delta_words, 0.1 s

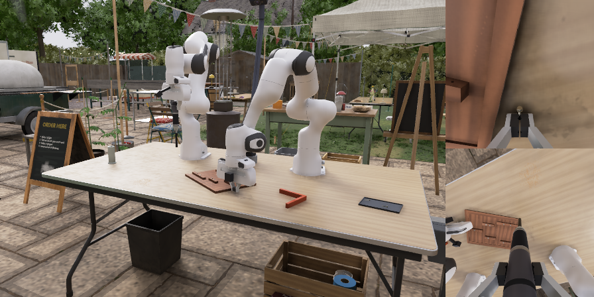R -227 155 1639, -1 100 -2, -66 1 75, 30. L 56 493 1426, 0 100 0, 73 0 -68, 2. Camera 511, 0 21 98, 100 0 0

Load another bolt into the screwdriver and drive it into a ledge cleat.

R up 1 close 30 L up 12 close 2
